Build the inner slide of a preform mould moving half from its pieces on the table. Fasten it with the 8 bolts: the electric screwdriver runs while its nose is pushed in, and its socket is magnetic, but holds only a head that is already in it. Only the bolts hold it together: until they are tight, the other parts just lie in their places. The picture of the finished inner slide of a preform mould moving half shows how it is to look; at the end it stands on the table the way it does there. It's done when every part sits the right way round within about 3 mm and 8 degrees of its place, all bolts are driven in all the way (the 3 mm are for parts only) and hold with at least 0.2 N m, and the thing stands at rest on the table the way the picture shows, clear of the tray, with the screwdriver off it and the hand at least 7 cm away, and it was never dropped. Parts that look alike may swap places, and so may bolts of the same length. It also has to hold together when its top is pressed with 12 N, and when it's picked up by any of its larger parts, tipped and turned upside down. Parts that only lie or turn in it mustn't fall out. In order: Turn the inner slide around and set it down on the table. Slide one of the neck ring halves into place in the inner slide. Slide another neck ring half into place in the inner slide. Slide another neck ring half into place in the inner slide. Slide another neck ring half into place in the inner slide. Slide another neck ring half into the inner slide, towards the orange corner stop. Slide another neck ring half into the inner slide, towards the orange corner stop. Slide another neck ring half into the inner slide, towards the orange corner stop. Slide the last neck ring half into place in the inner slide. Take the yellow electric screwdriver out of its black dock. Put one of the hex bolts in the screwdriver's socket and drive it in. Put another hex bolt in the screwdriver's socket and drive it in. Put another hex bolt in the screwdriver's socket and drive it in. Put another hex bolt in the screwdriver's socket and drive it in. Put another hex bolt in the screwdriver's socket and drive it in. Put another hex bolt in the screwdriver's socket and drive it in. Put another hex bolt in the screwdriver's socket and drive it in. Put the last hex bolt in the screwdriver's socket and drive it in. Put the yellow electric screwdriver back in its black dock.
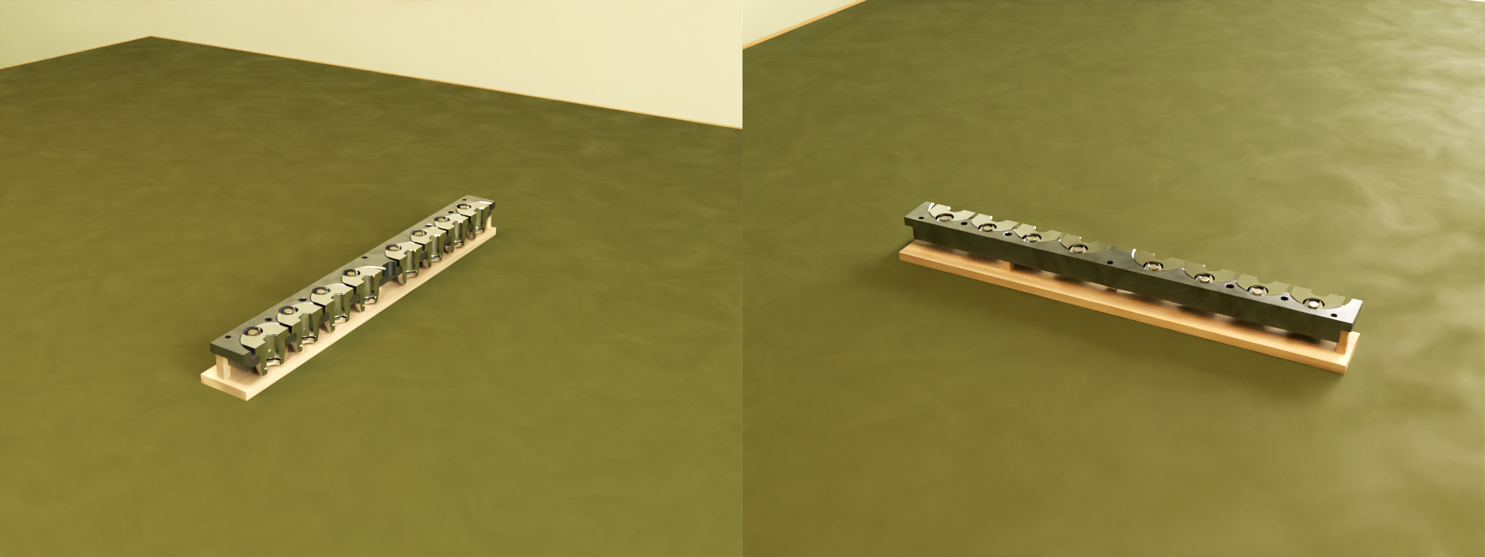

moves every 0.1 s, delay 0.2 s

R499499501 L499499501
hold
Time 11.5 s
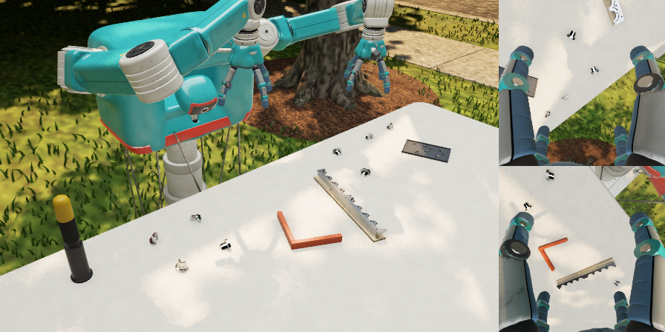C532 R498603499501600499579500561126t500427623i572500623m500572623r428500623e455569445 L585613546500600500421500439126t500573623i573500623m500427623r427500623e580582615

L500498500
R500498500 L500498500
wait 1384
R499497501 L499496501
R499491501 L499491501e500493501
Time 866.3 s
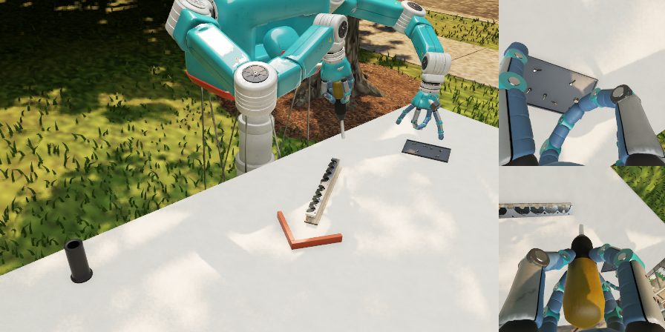C532 R563619535530592525587462532026t500481623i520500622m500521623r481500623e497594471 L635660564490598483415483450000t500505611i577500621m500494611r423500621e640590644

R490497494518511490500i468501480m497465475r534501476 L458498491479533499500
R492498496516509491500i468501480m497465475r534501476 L458498491478531497500
R496500497513506493500i468501480m497465475r534501476 L458498491478530496500
R499501498510505494500i468501479m497465475r534501476 L461498492479528495500
R501501499508504496500i468501479m497465475r534501476 L466498493480524494500
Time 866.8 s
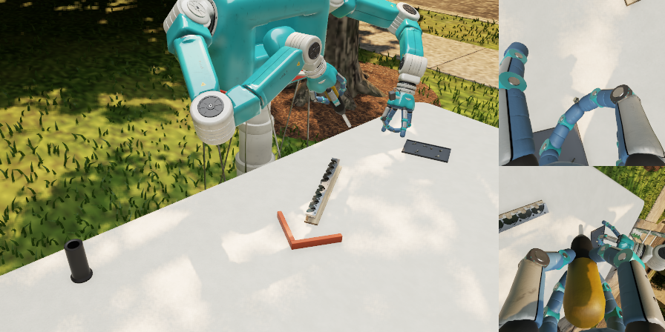C532 R559619533553573544581441500026t500481623i520500623m500520623r481500623e476608470 L612660559473587459404478516000t500505611i577500621m500494611r423500621e637595649

R503501500506502497500i468501479m497465475r534501476 L472497494483518495500
R505501501i468501479m497465475r534501476 L477497496487513496500
R505501502i468501479m497465475r534501476 L481495497492509498500
R505501502i468501479m497465475r534501476 L484493498495505499500
R504500501500501500500i468501479m497465475r534501476 L487493499
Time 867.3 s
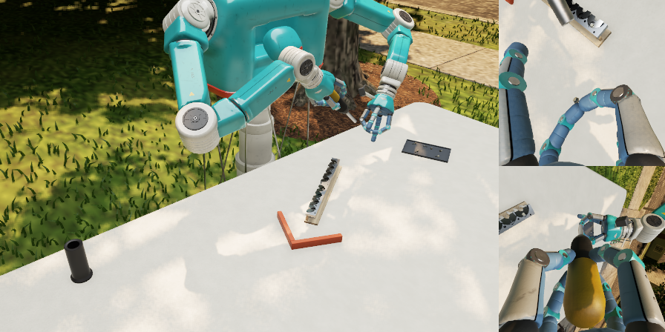C532 R560620532559565549577437490026t500481623i520500623m500520623r481500623e472613472 L596659555463575445416498554000t500505611i577500621m500494611r423500621e635600651

R503499501i468501479m497465475r534501476 L490495500
R502499501t499523487m497465475r534501476 L494496500
Rt499523487m497465475r534501476
Rt499523487m497465475r534501476
Rm497465475r534501476
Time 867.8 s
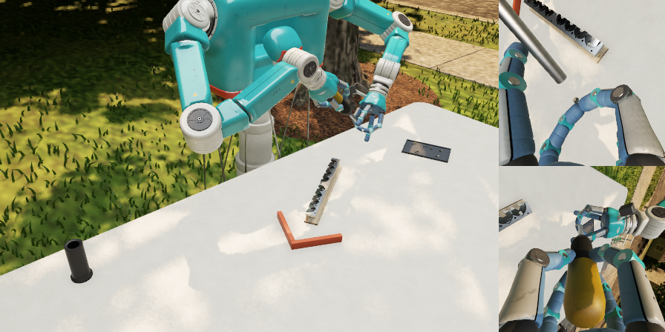C532 R563622533559565548577438490026t500481623i520500623m500520623r481500623e474613473 L591657554462574444417500556000t500505611i577500621m500494611r423500621e634601650

Rm497465475r534501476
Rm497465475r534501476
Rm497465475r534501476
Rm497465475r534501476
Rm497465475r534501476
Rt499523487m497465475r534501476
Rt499523487m497465475r534501476
Rt499523487m497465475r534501476
Rt499523487m497465475r534501476
Rt499523487m497465475r534501476
Rt499523487m497465475r534501476
Rt499523487m497465475r534501476
Rt499523487m497465475r534501476
Rt499523487m497465475r534501476
Rt499523487m497465475r534501476
Rt499523487m497465475r534501476
Rt499523487m497465475r534501476
Rt499523487m497465475r534501476
Rt499523487m497465475r534501476
R500501500t499523487m497465475r534501476
R501505499500500499500t499523487m497465475r534501476 L499498500
R501507499t499523487m497465475r534501476
R501506500500501499500t499523487m497465475r534501476 L499497500
R502503500t499523487m497465475r534501476 L499497500
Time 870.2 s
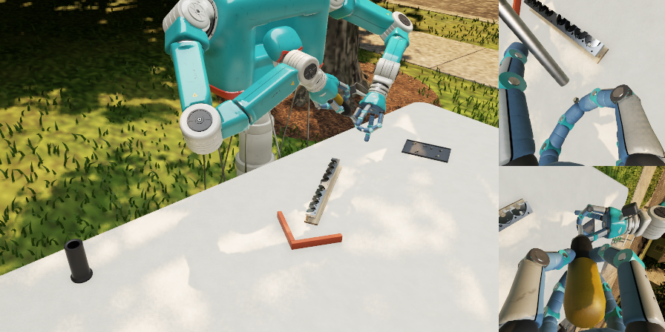C532 R563624532559565548577437490026t500481623i520500623m500520623r481500623e473615474 L591657554462574444417500556000t500505611i577500621m500494611r423500621e634601650

R502501500t499523487m497465475r534501476 L499497500
R501500501t499523487m497465475r534501476 L499497500
R501499501t499523487m497465475r534501476 L499497500
R501499501t499523487m497465475r534501476 L499497500
R501499501t499523487m497465475 L499497500
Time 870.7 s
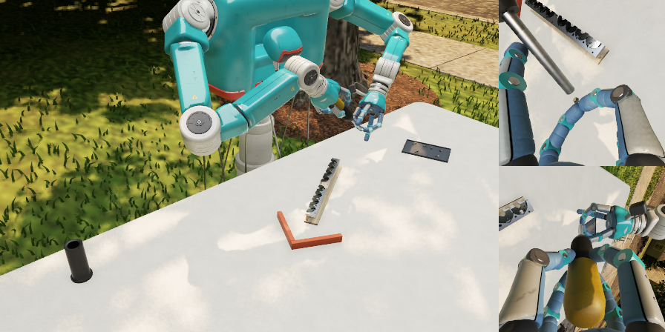C532 R564626532560564548577437489026t500481623i520500623m500520623r481500623e473616474 L590657554462574444417500556000t500505611i577500621m500494611r423500621e634601650

Rt499523487m497465475 L499497500
Rt499523487m497465475
Rt499523487m497465475
Rt499523487m497465475
Rt499523487m497465475
Rt499523487m497465475
Rt499523487m497465475
Rt499523487m497465475
Rt499523487m497465475
Rt499523487m497465475
Rt499523487m497465475
